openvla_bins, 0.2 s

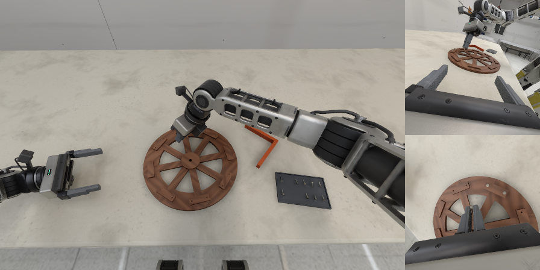R -73 8 598, -42 50 76, 59 -49 64, 6. L -308 97 530, 96 -15 25, 27 77 -58, 109. Base. Head 0 53. Camera 547, 0 -60 -80

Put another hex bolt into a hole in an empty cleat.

104 124 140 154 117 117 0 128 128 128 128 128 128 252 128 128 128 128 128
